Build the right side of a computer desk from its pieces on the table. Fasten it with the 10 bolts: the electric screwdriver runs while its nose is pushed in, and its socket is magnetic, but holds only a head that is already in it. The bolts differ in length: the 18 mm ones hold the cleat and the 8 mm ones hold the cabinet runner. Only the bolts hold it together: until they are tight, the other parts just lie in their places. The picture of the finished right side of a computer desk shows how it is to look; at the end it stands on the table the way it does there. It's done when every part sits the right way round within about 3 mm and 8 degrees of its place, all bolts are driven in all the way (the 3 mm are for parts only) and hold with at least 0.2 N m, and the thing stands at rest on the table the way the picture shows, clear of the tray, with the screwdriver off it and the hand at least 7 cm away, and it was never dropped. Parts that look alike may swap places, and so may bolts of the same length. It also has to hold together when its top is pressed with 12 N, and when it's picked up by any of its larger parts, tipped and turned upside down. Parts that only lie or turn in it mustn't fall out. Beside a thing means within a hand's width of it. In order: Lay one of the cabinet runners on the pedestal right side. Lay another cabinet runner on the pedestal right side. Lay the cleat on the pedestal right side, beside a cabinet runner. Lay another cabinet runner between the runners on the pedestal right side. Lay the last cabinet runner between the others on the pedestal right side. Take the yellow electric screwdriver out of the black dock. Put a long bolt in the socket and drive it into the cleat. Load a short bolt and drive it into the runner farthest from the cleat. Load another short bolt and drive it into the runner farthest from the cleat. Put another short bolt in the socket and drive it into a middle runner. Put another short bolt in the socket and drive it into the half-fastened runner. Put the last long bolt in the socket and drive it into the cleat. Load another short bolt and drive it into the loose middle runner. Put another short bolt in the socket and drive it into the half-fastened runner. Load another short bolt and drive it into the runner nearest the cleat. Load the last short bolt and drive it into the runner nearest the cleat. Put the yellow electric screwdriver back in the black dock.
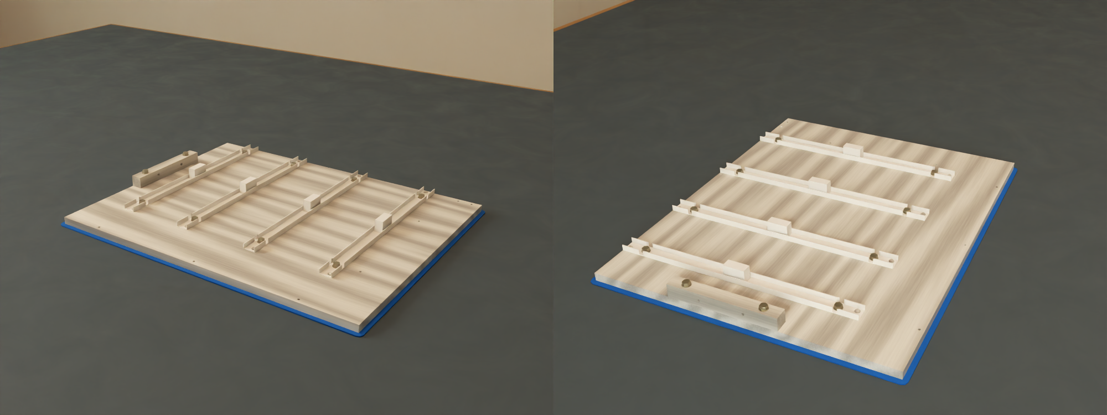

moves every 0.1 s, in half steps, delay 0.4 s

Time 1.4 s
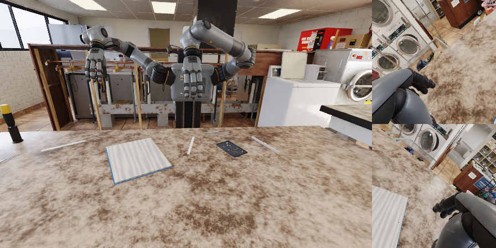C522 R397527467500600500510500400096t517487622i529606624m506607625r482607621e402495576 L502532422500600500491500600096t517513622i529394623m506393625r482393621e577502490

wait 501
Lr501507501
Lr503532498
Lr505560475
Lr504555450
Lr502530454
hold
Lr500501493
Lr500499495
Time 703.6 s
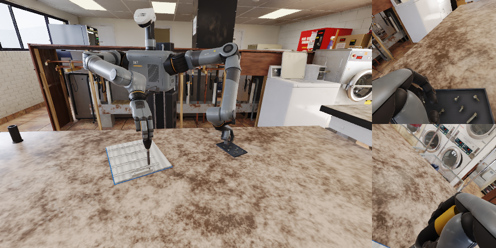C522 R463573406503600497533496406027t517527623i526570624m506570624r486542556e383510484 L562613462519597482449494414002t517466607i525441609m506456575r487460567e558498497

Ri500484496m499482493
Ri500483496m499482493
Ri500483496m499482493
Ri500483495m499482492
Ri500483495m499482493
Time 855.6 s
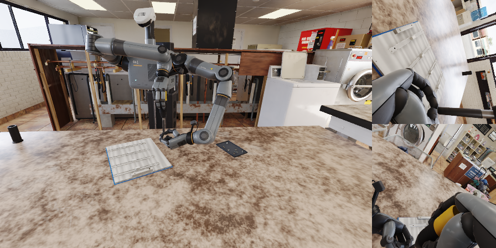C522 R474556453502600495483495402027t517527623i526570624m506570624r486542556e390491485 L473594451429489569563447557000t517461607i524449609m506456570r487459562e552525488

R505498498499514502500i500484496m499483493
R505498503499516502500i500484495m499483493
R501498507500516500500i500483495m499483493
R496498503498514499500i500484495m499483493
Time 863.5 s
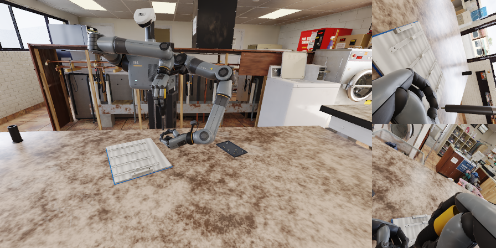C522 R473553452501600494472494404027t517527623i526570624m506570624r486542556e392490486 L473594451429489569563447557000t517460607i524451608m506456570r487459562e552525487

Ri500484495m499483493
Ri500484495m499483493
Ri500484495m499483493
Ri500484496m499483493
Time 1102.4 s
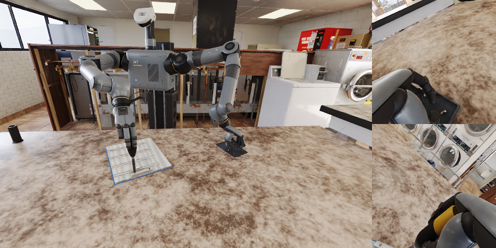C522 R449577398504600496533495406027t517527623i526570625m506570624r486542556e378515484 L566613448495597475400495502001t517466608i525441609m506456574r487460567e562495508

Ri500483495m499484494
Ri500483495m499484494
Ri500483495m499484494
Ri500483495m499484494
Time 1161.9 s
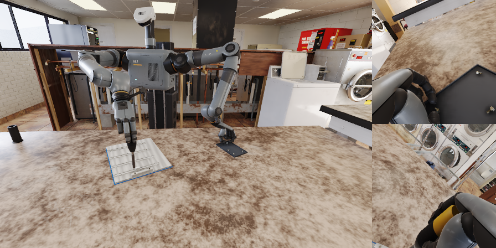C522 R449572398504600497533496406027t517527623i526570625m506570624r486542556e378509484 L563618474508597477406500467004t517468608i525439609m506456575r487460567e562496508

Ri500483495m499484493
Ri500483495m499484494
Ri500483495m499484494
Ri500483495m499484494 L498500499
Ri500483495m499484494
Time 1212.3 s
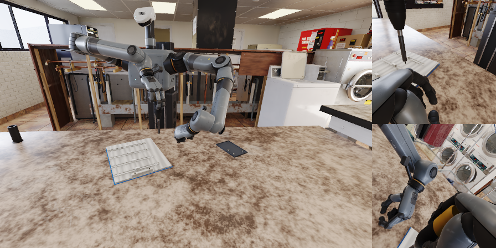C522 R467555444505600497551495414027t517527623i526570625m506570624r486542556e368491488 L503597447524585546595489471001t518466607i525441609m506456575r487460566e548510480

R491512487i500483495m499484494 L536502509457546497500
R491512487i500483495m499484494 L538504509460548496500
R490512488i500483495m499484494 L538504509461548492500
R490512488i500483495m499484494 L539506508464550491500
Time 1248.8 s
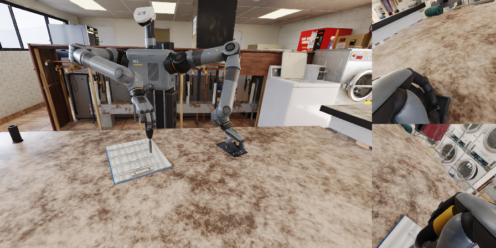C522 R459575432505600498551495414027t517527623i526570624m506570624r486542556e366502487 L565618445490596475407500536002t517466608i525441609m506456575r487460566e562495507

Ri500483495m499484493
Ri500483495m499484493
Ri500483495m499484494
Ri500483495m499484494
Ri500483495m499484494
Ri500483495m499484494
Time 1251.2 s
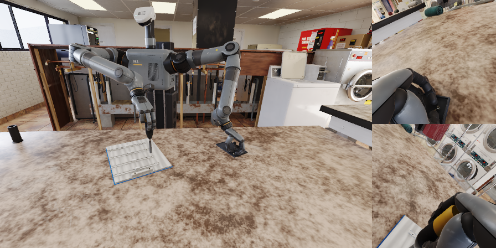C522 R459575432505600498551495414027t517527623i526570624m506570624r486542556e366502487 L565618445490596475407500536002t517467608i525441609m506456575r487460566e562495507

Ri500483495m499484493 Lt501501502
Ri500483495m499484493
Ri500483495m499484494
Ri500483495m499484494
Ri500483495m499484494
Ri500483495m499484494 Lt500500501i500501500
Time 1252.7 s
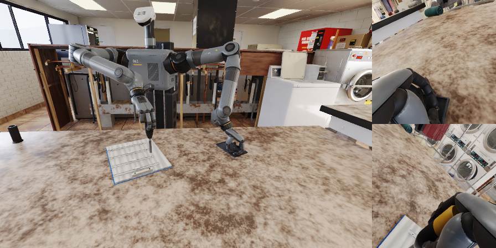C522 R459574433505600497551495414027t517527623i526570624m506570624r486542556e366502487 L565618445490596475407500536000t518462607i524447609m506456575r487460566e562496506

Ri500483495m499484494 Lm500500497r500500497
Ri500483495m499484493 Lt500499500i500502499m500500497
Ri500483495m499484493 Lm500500497r500500498
Ri500483495m499484494
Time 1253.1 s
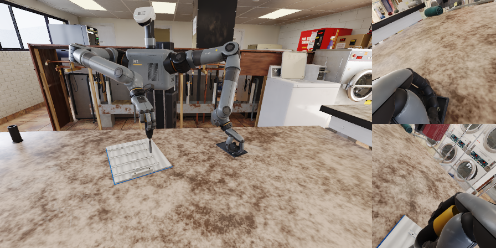C522 R459574433505600497551495414027t517527623i526570624m506570624r486542556e366502487 L565618445490596475407500536000t518461607i524449609m506456575r487460566e562496506

Ri500483495m499484494
Ri500483495m499484494 Lm500500499
Ri500483495m499484494
Ri500483495m499484494
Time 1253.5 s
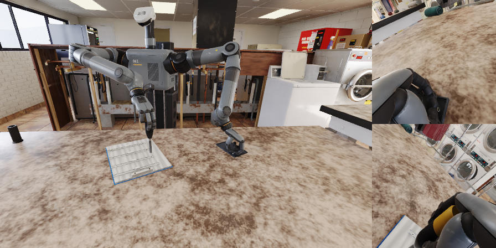C522 R459574432505600497551495414027t517527623i526570624m506570624r486542556e366502487 L565618445490596475407500536000t518462606i524449608m506456571r487460563e562496506

Ri500483495m499484494
Ri500483495m499484493
Ri500483495m499484493
Ri500483495m499484494
Ri500483495m499484494
Ri500483495m499484494
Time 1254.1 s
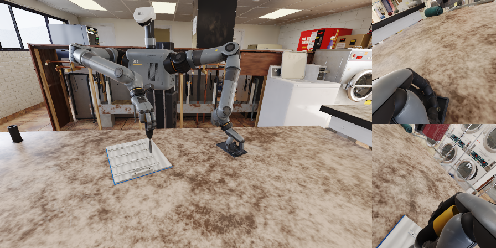C522 R459574432505600497551495414027t517527623i526571624m506570624r486542556e366502487 L565618445490596475407500536000t518462606i524449608m506456570r487460563e562496506

Ri500483495m499484494
Ri500483495m499484494
Ri500483495m499484494
Ri500483495m499484493
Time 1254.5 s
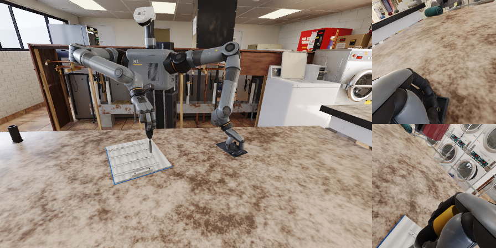C522 R459574432505600497551495414027t517527623i526571624m506570624r486542556e366502487 L565618445490596475407500536000t518462606i524449608m506456570r487460563e562496506

Ri500483495m499484493
Ri500483495m499484494
Ri500483495m499484494
Ri500483495m499484494
Ri500483495m499484494
Ri500483495m499484494
Ri500483495m499484494
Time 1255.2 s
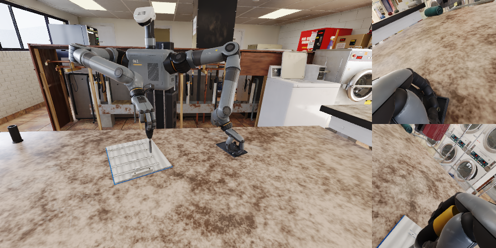C522 R459574432505600497551495414027t517527623i526570624m506570624r486542556e366502487 L565618445490596475407500536000t518462606i524449608m506456570r487460563e562496506

Ri500483495m499484493
Ri500483495m499484493
Rt504533487i500483495m499484494
Ri500483495m499484494
Ri500483495m499484494
Ri500483495m499484494
Ri500483495m499484494
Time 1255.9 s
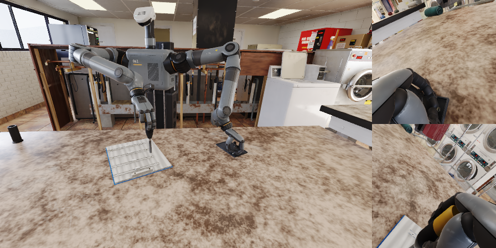C522 R459574432505600497551495414027t517527623i526570624m506570624r486542556e366502487 L565618445490596475407500536000t518462606i524449608m506456570r487460563e562496506

Ri500483495m499484494
Ri500483495m499484493
Ri500483495m499484493
Ri500483495m499484494
Ri500483495m499484494
Ri500483495m499484494
Ri500483495m499484494
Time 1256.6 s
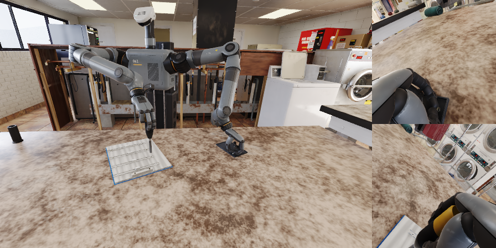C522 R459574432505600497551495414027t517527623i526570624m506570624r486542556e366502487 L565618445490596475407500536000t518462606i524449608m506456570r487460563e562496506

Ri500483495m499484494
Ri500483495m499484493
Ri500483495m499484493
Ri500483495m499484494
Ri500483495m499484494
Ri500483495m499484494
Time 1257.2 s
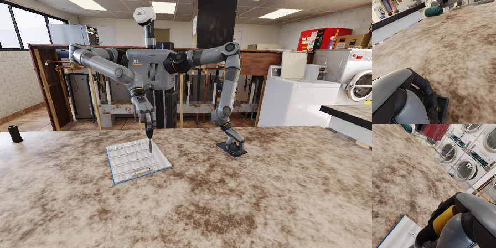C522 R459574432505600497551495414027t517527623i526570624m506570624r486542556e366502487 L565618445490596475407500536000t518462606i524449608m506456570r487460563e562496506

Ri500483495m499484494
Ri500483495m499484494
Ri500483495m499484493
Ri500483495m499484493
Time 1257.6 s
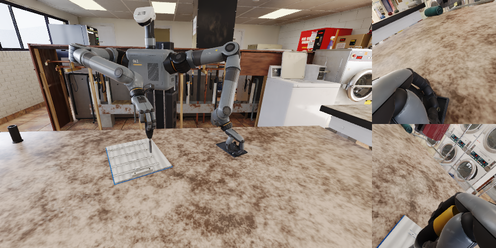C522 R459574432505600497551495414027t517527623i526570624m506570624r486542556e366502487 L565618445490596475407500536000t518462606i524449608m506456570r487460563e562496506

Ri500483495m499484493
Ri500483495m499484494 L500502500
R504494500i500483495m499484494 L500488500
R507488499500502500500i500483495m499484494 L498470499499502502500
R512482499i500483495m499484494 L496448489496504503500
R513480500500504500500i500483495m499484493 L494440475492506507500
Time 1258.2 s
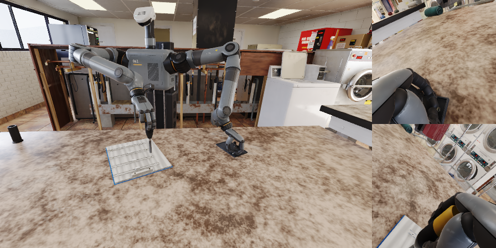C522 R459574432505600497551495414027t517527623i526570624m506570624r486542556e366502487 L565618445490596475407500536000t518461606i524449608m506456570r487460563e562496506

R516476499500504500500i500483495m499484493 L489454450488512516500
R520472496500506500500i500483495m499484494 L480474426481518524500
R526468493500506500500i500483495m499484494 L467484417479522530500
R530466492500506500500i500483495m499484494 L453484419479524534500
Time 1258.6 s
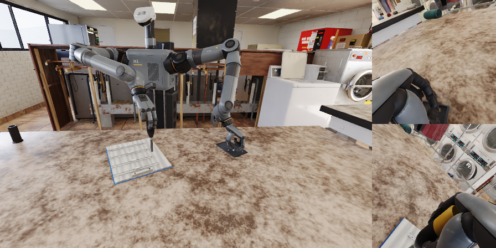C522 R461572432505600498550496413027t517527623i526570624m506570624r486542556e368501487 L565608442487595473408498538000t517461607i524449609m506456570r487460563e562490512

R528462493498506499500i500483495m499484494 L442482427477526538500
R527460495498508499500i500483495m499484493 L434484439477528542500
R529460494500508500500i500483495m499484493 L424488454481528544500
R534460494500506500500i500483495m499484493 L416490468484526543500
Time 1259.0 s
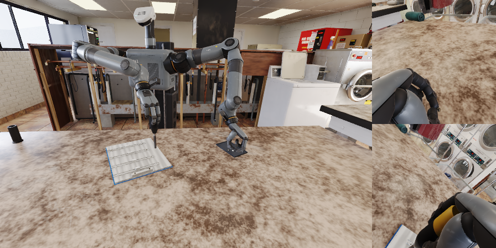C522 R466566431505600498546496412027t517527623i526570624m506570624r486542556e371499486 L558604427466587464415488551000t517461607i524449609m506456570r487460563e562491511

R529460494499506502500i500483495m499484494 L410492483486526542500
R528460498499508502500i500483495m499484494 L410492498487524540500
R529460501498508499500i500483495m499484494 L410494507491522538500
R530462501498506499500i500483495m499484494 L412496513494522535500
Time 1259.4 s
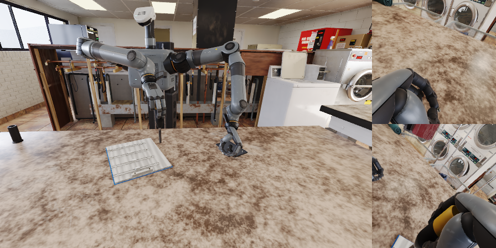C522 R473557429504600497541496409027t517527623i526570624m506570624r486542556e379494485 L539600414431562463437471572000t517461607i524449609m506456570r487460563e561497504

R531468500500506500500i500483496m499484494 L410496521495520533500
R530478497500508500500i500483495m499484493 L409494527496518531500
R520496501i500483495m499484494 L410492534497518530500
R508514506i500483495m499484494 L414490540498516528500
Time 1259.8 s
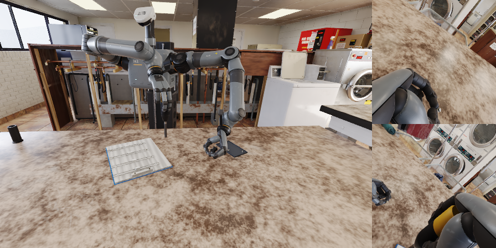C522 R480549429504600496536495407027t517527623i526570624m506570624r486542556e387490485 L519598414411537474460462583000t517461607i524449609m506456570r487460563e560503500

R501520507i500483495m499484494 L419490543499514524500
R501518507i500483495m499484494 L426492542501514521500
R500512504i500483495m499484494 L445494531501510516500
R501508503500502500500i500483495m499484494 L465496521500506509500
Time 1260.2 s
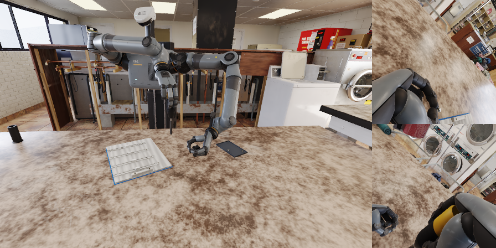C522 R485548429504600496533495406027t517527623i526571625m506570624r486542556e392490485 L499595422402515486480458588000t517461607i524449609m506456570r487460563e559509497

Ri500483495m499484494 L481498511500504504500
Ri500483495m499484494
Ri500483495m499484493
Ri500483495m499484493
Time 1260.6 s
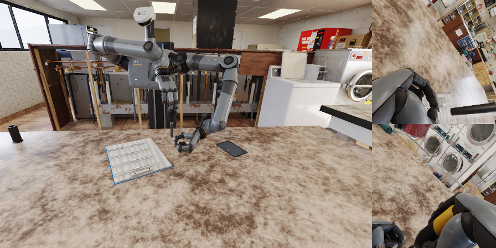C522 R485552430504600496532495405027t517527623i526571625m506570624r486542556e392491485 L486594429400503493492456589000t517461607i524449609m506456570r487460563e559512496

Ri500483495m499484494
Ri500483495m499484494
Ri500483495m499484494
Ri500483495m499484494
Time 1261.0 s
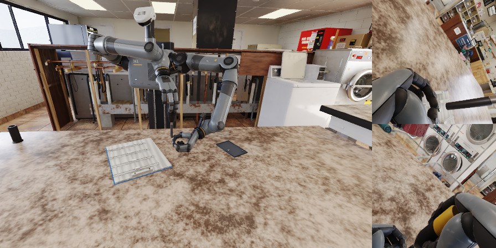C522 R485552430504600496532495405027t517527623i526570624m506570624r486542556e392491485 L485594429400502494493456589000t517461607i524449609m506456570r487460563e559513496

Ri500483495m499484494
Ri500483495m499484494
Ri500483495m499484493 Lt501499500
Ri500483495m499484493
Ri500483495m499484494
Ri500483495m499484494
Ri500483495m499484494
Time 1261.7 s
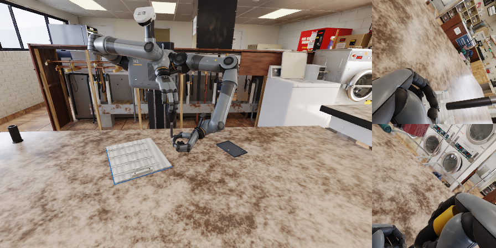C522 R485552430504600496532495405027t517527623i526570624m506570624r486542556e392491485 L485594429400503494493456589000t517461607i524449609m506456570r487460563e559513496

Ri500483495m499484494
Ri500483495m499484494
Ri500483495m499484494
Ri500483495m499484493
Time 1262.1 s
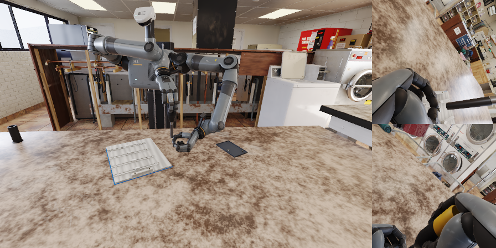C522 R485552430504600496532495405027t517527623i526570624m506570624r486542556e392491485 L485594429400503494493456589000t518461607i524449609m506456570r487460563e559513496

Ri500483495m499484493
Ri500483495m499484494
Ri500483495m499484494
Ri500483495m499484494
Ri500483495m499484494
Ri500483495m499484494
Ri500483495m499484493
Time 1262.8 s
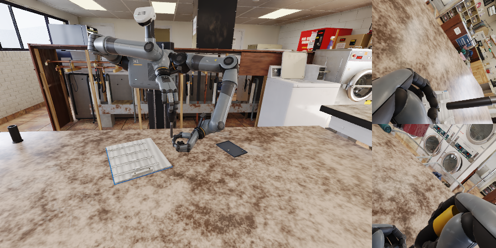C522 R485552430504600496532495405027t517527623i526570624m506570624r486542556e392491485 L485594429400503494493456589000t518461607i524449609m506456570r487460563e559513496

Ri500483495m499484493
Ri500483495m499484494
Ri500483495m499484494
Ri500483495m499484494
Ri500483495m499484494
Ri500483495m499484494
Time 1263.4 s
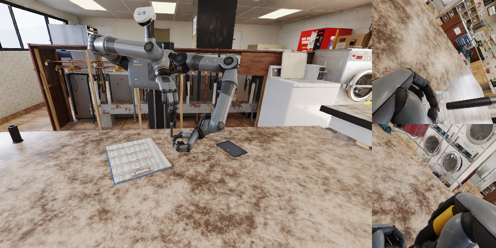C522 R485552430504600496532495405027t517527623i526570624m506570624r486542556e392491485 L485594429400503494493456589000t518461607i524449609m506456570r487460563e559513496

Ri500483495m499484493
Ri500483495m499484493
Ri500483495m499484494 L499500502501500503500
Ri500483495m499484494 L499500502502500505500
Ri500483495m499484494 L498498504504500506500
Ri500483495m499484494 L498498504504502506500
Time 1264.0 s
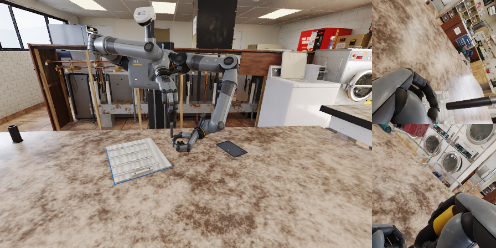C522 R485552430504600496532495405027t517527623i526570624m506570624r486542556e392491485 L485594429400503494493456589000t518461607i524449609m506456570r487460563e559513496

Ri500483495m499484494 L497500501504502506500
Ri500483495m499484493 L497500501501500503500
Ri500483495m499484493
Ri500483495m499484494
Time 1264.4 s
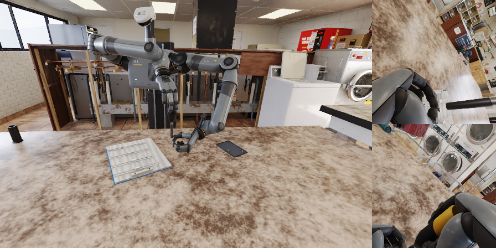C522 R485552430503600496532495405027t517527623i526570624m506570624r486542556e392491485 L485593429400499494495454588000t518461607i524449609m506456570r487460563e559513495

Ri500483495m499484494
Ri500483495m499484494
Ri500483495m499484494
Ri500483495m499484494
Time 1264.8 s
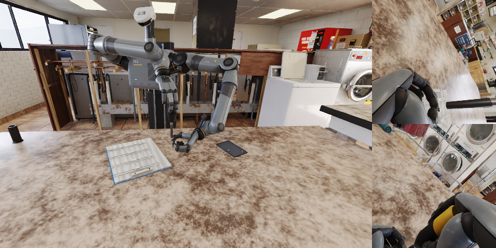C522 R485552430504600496532495405027t517527623i526570624m506570624r486542556e392491485 L485594429400497494496453588000t518461607i524449609m506456570r487460563e558514495

Ri500483495m499484493
Ri500483495m499484493 Li500501500
Ri500483495m499484494
Ri500483495m499484494 Lt500498499
Ri500483495m499484494
Ri500483495m499484494
